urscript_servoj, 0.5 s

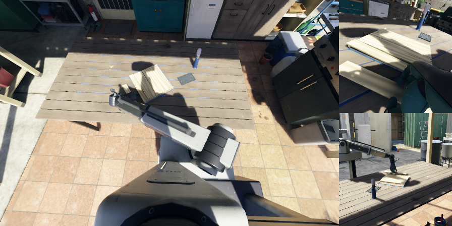R joints -61 71 188 -40 -74 138, 481 523 18, 27 27 -92, 56 -83 -8, 13, tips 17 25 104, 17 72 105, 7 33 70, -8 29 65, -17 31 57. Torso joints 690. Base. Camera 9 175 884, 36 1 -93, 3 -100 0
servoj([-1.0671, 1.2312, 0.188, -0.7021, -1.2893, 2.4123])
rq_move(220)
set_thumb([0.017, 0.025, 0.104])
set_index([0.017, 0.072, 0.105])
set_middle([0.007, 0.033, 0.070])
set_ring([-0.008, 0.029, 0.065])
set_little([-0.017, 0.031, 0.057])
set_torso([0.690])
set_base([0.000, 0.000, 0.0000])

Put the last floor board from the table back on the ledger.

servoj([-1.0656, 1.2571, 0.181, -0.6976, -1.3080, 2.3943])
rq_move(254)
set_thumb([0.017, 0.032, 0.102])
set_index([0.018, 0.064, 0.103])
set_ring([-0.008, 0.029, 0.063])
set_little([-0.016, 0.031, 0.058])
set_base([0.000, 0.000, 0.0002])
